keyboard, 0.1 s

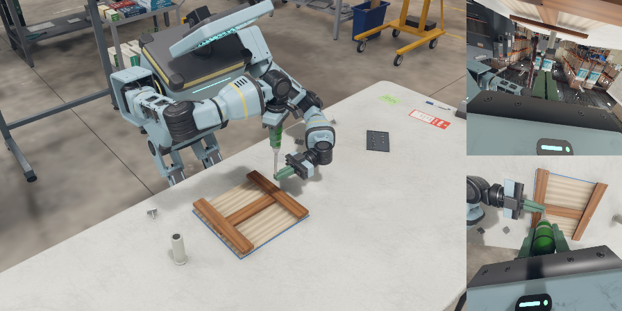R 105 827 1175, 0 100 0, -49 0 -87, 31. L 115 989 1179, -86 8 -51, 51 0 -86, 2. Base. Camera 1122, -3 60 80, 100 4 0

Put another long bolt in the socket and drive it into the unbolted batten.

R> x31 L> x1
